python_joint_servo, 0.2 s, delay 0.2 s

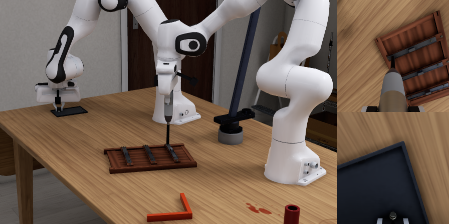R joints -18 34 -22 130 35 21 46, 432 -713 15, 0 0 -100, 91 -42 0, 2. L joints -17 -24 79 142 31 48 -6, 277 -40 215, 0 2 -100, 70 71 1, 32. Camera 1359 1529 774, -54 -78 -31, -83 56 2
right.servo_j([-0.307, 0.586, -0.378, 2.274, 0.605, 0.375, 0.802])
right.gripper.move(0.002)
left.servo_j([-0.292, -0.414, 1.379, 2.481, 0.539, 0.836, -0.102])
left.gripper.move(0.032)

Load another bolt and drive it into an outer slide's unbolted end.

right.gripper.move(0.000)
left.servo_j([-0.303, -0.409, 1.390, 2.477, 0.535, 0.833, -0.099])
left.gripper.move(0.000)
